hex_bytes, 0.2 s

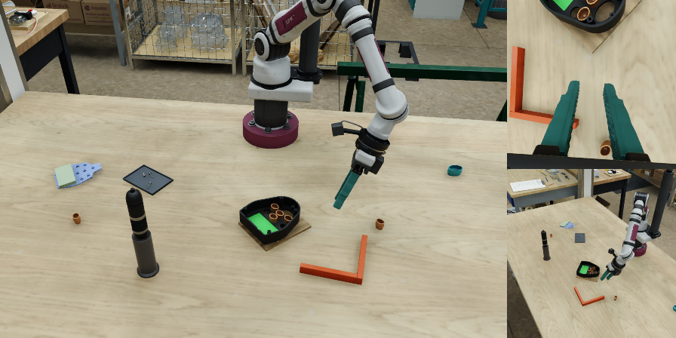R 195 713 837, -38 92 -14, 25 25 94, 29. Camera 795, 0 60 80, 100 0 0

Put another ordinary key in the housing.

7068497DD753771997A3D
